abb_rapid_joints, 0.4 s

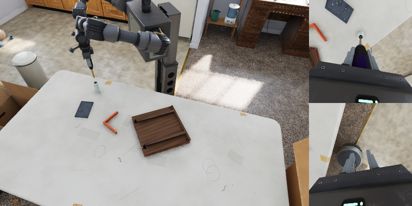R joints 109 47 -123 120 -68 3 -20, 449 -330 181, 0 0 -100, -1 -100 0, 35. L joints 116 1 -110 97 -67 24 -1, 486 17 283, 0 1 -100, -12 -99 -1, 33. Torso joints 751. Base. Camera 518 1207 1166, -26 -59 -76, -92 39 1
T_ROB_R: MoveAbsJ [109.5,46.7,-122.7,119.6,-67.9,2.7,-20.1], vmax, fine, tool0;
T_ROB_R: g_MoveTo 35.2;
T_ROB_L: MoveAbsJ [116.2,0.9,-110.4,97.3,-67.1,23.6,-0.7], vmax, fine, tool0;
T_ROB_L: g_MoveTo 33.1;
Set_torso [751.3];
Set_base [0.0,0.0,0.0];

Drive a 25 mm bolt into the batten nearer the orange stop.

T_ROB_R: MoveAbsJ [109.5,46.7,-122.7,119.7,-67.9,2.6,-20.0], vmax, fine, tool0;
T_ROB_L: MoveAbsJ [116.5,1.0,-110.3,97.4,-67.3,23.8,-0.8], vmax, fine, tool0;
T_ROB_L: g_MoveTo 0.3;
